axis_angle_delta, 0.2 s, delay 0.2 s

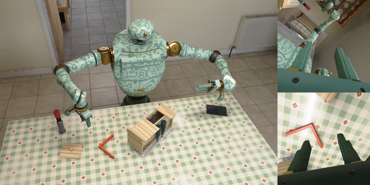R 496 -402 225, -2 5 -100, -85 -53 0, 51. L 436 309 332, 0 -100 0, 50 0 86, 44. Base. Camera 1485 -289 1318, -73 15 -67, 19 98 1

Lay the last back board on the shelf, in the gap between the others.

right position: 0.7 -9.4 -0.8; rotation: -0.08 0.01 -1.00 17.3
left position: 0.0 0.0 0.0; rotation: 0.80 0.50 -0.33 0.1
base: 0.0 0.0 0.0
